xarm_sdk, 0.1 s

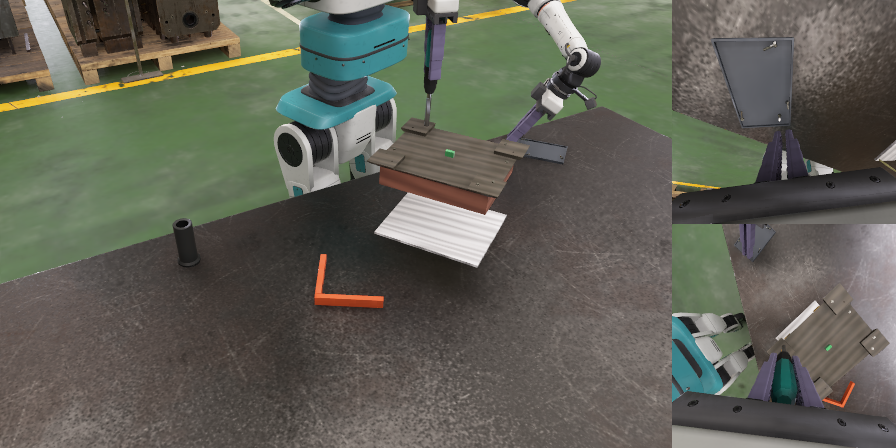R 363 -115 322, 2 2 -100, 79 -62 1, 27. L 407 235 43, -45 -22 -87, 45 -89 0, 8. Base. Camera 1045 -1125 802, -56 58 -59, 72 69 0
right.set_servo_cartesian([363.2, -114.5, 321.7, 179.7, -1.5, 52.0])
right.set_gripper_position(178)
left.set_servo_cartesian([407.5, 235.2, 43.5, -179.8, 30.0, 26.8])
left.set_gripper_position(53)
base.move(0.0, 0.0, 0.0)

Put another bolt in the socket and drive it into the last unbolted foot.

right.set_servo_cartesian([363.3, -114.6, 319.7, 179.7, -1.5, 77.5])
right.set_gripper_position(0)
left.set_servo_cartesian([407.7, 234.9, 43.5, -179.8, 30.0, 26.8])
left.set_gripper_position(60)
base.move(0.0, -0.1, 0.0)
